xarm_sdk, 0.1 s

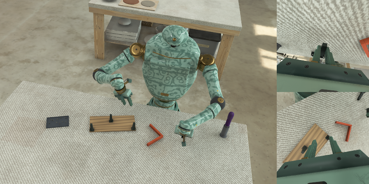R 425 -219 175, -11 35 -93, 29 91 31, 42. L 487 174 59, -51 6 -86, -11 -99 0, 15. Base. Camera 1770 53 1441, -75 -12 -65, -21 98 7
right.set_servo_cartesian([424.9, -218.7, 175.5, 161.5, -11.6, 166.1])
right.set_gripper_position(325)
left.set_servo_cartesian([487.2, 173.9, 58.6, -179.7, 31.2, -5.9])
left.set_gripper_position(118)
base.move(0.0, 0.0, 0.0)

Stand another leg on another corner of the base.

right.set_servo_cartesian([424.7, -218.8, 175.6, 161.5, -11.6, 166.1])
left.set_servo_cartesian([473.2, 140.6, 84.7, -179.2, 26.7, -9.2])
left.set_gripper_position(0)
